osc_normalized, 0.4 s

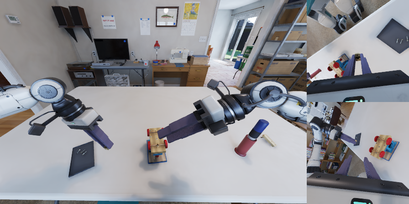R 372 -42 230, 0 82 -58, 32 -55 -77, 48. L 410 185 133, 1 -35 -94, 35 88 -32, 19. Base. Camera 159 0 495, 84 0 -54, 0 -100 0

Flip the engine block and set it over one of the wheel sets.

[0.260, -0.145, 0.150, 0.726, -0.166, 0.055, 0.24, 0.004, -0.121, 0.411, -0.478, -0.333, -0.580, 1.00, 0.000, 0.000, 0.000]
